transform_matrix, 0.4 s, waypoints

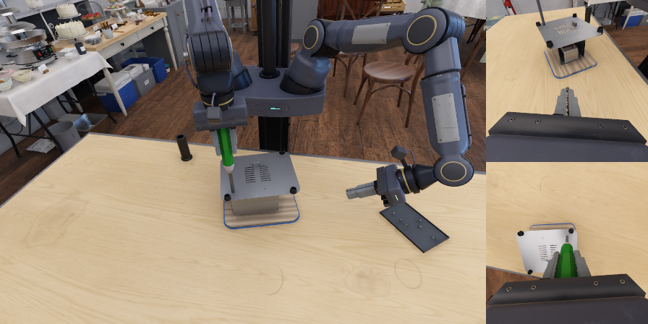R 562 7 285, 0 0 -100, 36 -93 0, 27. L 490 325 109, -1 -84 -55, -98 11 -15, 2. Camera 1000 199 657, -71 -25 -66, -26 96 -8
right matrix: 0.933 0.359 0.003 0.562 0.359 -0.933 -0.002 0.007 0.002 0.003 -1.000 0.285; gripper: 0.027
left matrix: -0.191 -0.982 -0.010 0.490 -0.536 0.112 -0.837 0.325 0.822 -0.155 -0.548 0.109; gripper: 0.002

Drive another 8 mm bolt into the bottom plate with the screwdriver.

right matrix: 0.934 0.358 0.006 0.562 0.358 -0.934 -0.001 0.006 0.005 0.003 -1.000 0.281; gripper: 0.000
left matrix: 0.001 -1.000 0.001 0.479 -0.264 -0.002 -0.965 0.269 0.965 0.001 -0.264 0.131; gripper: 0.000
